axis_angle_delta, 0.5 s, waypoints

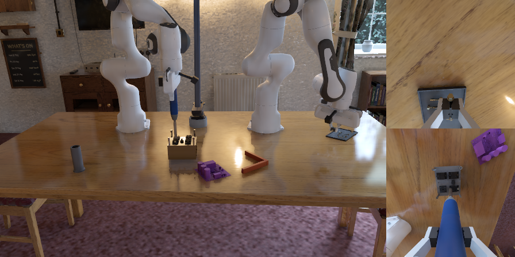R 407 -58 269, -1 0 -100, 100 0 -1, 32. L 197 661 52, -2 -10 -99, -63 -77 10, 3. Camera 1678 177 585, -93 -12 -34, -11 99 -4

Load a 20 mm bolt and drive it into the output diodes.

right position: -0.1 0.0 -0.6; rotation: 0.00 -0.97 -0.22 0.1; gripper: 0.0
left position: 11.0 -4.8 2.0; rotation: -0.80 -0.01 -0.60 17.0; gripper: 0.0
